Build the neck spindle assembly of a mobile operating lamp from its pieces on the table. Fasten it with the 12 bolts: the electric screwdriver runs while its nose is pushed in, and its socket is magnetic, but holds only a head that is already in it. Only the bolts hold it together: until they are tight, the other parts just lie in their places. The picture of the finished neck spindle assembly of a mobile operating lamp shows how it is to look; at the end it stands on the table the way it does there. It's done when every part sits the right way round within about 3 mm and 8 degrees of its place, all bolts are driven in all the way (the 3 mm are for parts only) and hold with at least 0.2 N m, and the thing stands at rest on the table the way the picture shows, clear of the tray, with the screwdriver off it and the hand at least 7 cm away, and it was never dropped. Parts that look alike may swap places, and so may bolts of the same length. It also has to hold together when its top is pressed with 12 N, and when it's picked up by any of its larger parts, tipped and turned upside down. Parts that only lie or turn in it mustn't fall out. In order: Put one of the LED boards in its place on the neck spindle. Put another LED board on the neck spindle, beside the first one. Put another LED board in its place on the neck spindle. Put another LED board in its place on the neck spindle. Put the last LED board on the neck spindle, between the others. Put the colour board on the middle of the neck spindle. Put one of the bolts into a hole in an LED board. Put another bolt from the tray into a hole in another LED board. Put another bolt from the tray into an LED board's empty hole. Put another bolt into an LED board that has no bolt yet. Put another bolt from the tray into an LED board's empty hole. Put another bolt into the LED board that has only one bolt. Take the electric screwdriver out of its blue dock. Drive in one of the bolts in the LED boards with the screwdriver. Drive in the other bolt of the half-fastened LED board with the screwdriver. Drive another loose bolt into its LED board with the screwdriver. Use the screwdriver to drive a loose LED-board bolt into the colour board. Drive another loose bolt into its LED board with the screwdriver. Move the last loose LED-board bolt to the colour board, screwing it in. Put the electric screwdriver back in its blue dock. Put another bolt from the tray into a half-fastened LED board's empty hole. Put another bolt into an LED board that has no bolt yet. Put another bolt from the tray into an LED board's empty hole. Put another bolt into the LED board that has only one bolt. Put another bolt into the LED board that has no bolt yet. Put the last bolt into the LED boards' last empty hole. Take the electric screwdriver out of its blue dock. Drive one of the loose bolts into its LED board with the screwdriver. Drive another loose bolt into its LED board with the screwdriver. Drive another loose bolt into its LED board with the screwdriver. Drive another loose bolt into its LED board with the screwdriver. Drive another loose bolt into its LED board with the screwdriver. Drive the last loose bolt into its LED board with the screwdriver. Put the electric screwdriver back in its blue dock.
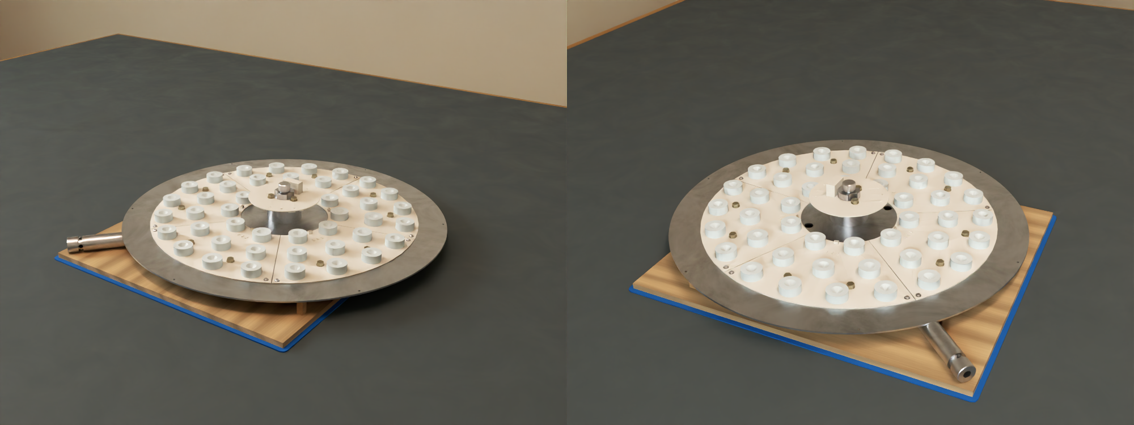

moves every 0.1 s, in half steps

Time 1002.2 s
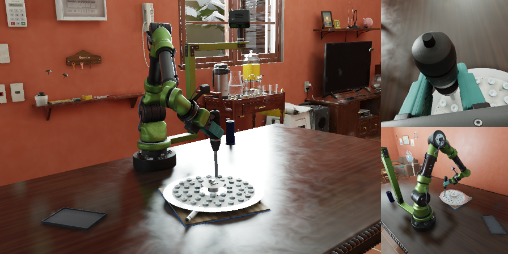C513 R518576561559560554567500426036e474495591

R498510499
hold
hold
hold
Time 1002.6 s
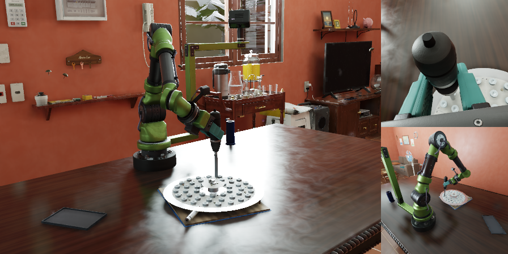C513 R518577561559560554567501426036e474495590

R500504500
hold
R500504500
hold
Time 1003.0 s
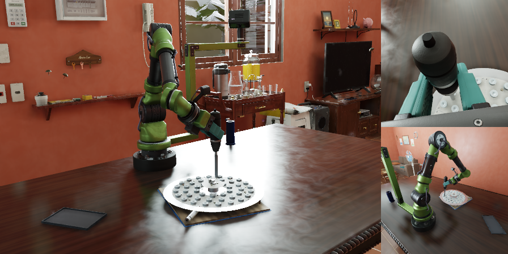C513 R518577561559560554567501426036e474495590

hold
hold
hold
R500502500
